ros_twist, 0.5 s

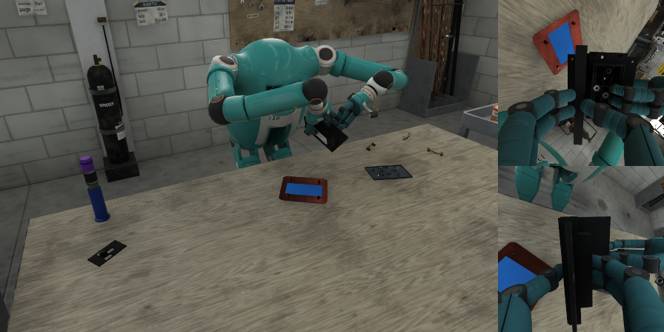R 461 -32 225, -50 49 -71, 0 83 56, 25, tips 0 -26 144, 12 14 145, -12 17 146. L 435 47 209, 0 -83 -55, 44 -50 75, 6, tips 0 8 138, 12 -15 143, -12 -15 143. Base. Camera 1363 -690 664, -81 35 -47, 41 91 -3

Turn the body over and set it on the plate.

right_twist: {linear: {x: 0.000, y: 0.000, z: 0.000}, angular: {x: 0.00, y: 0.00, z: 0.00}}
right_gripper: {position: 0.010}
right_thumb: {thumb_x: 0.000, thumb_y: 0.000, thumb_z: 0.000}
right_index: {index_x: 0.000, index_y: 0.000, index_z: 0.000}
right_middle: {middle_x: 0.000, middle_y: 0.000, middle_z: 0.000}
left_twist: {linear: {x: 0.000, y: -0.009, z: -0.005}, angular: {x: 0.00, y: 0.00, z: 0.00}}
left_gripper: {position: 0.033}
left_thumb: {thumb_x: 0.000, thumb_y: -0.004, thumb_z: -0.001}
left_index: {index_x: 0.000, index_y: 0.006, index_z: -0.001}
left_middle: {middle_x: 0.000, middle_y: 0.005, middle_z: -0.001}
cmd_vel: {linear: {x: 0.000, y: 0.000}, angular: {z: 0.000}}
